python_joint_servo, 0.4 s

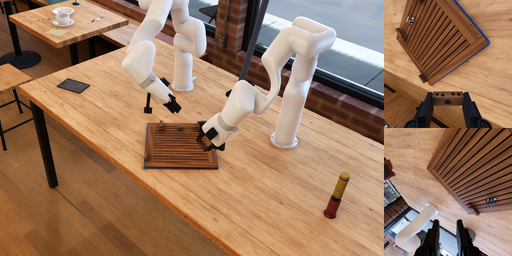R joints 11 18 13 104 38 76 6, 463 -8 208, -43 52 -74, -10 -84 -53, 26. L joints 69 -2 -65 132 38 48 -19, 510 215 176, 9 -50 -86, -2 87 -50, 45. Camera 1456 942 1137, -61 -52 -60, -68 73 6
right.servo_j([0.188, 0.319, 0.223, 1.809, 0.658, 1.318, 0.110])
right.gripper.move(0.026)
left.servo_j([1.209, -0.037, -1.143, 2.297, 0.663, 0.843, -0.339])
left.gripper.move(0.045)

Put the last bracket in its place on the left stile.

right.servo_j([0.123, 0.474, 0.261, 1.630, 0.752, 1.457, -0.100])
left.servo_j([1.361, -0.291, -1.155, 2.474, 0.768, 0.640, -0.880])
left.gripper.move(0.036)
